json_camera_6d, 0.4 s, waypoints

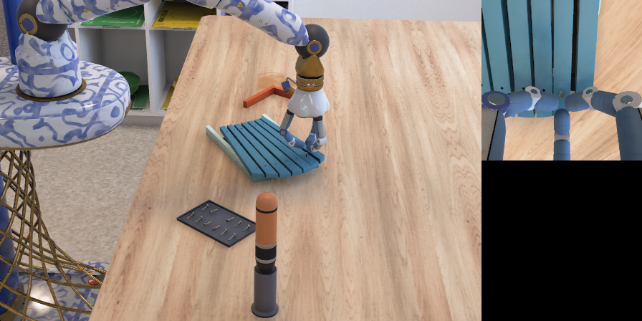R 148 -29 1808, 0 88 48, 100 0 1, 9, tips 0 -13 133, 11 6 132, -11 6 133. Base. Camera 903, 0 -88 -48
{"arm": {"position": [0.148, -0.029, 1.808], "rotation": [-0.005, -0.478, 0.878, 1.000, 0.001, 0.007], "gripper": 0.009, "thumb": [0.000, -0.013, 0.133], "index": [0.011, 0.006, 0.132], "middle": [-0.011, 0.006, 0.133]}, "base": [0.000, 0.000, 0.000]}

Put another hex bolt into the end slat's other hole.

{"arm": {"position": [0.139, -0.037, 1.795], "rotation": [0.003, -0.478, 0.878, 1.000, 0.006, 0.000], "gripper": 0.009, "thumb": [0.000, -0.013, 0.133], "index": [0.010, 0.006, 0.132], "middle": [-0.011, 0.006, 0.133]}, "base": [0.000, 0.000, 0.000]}
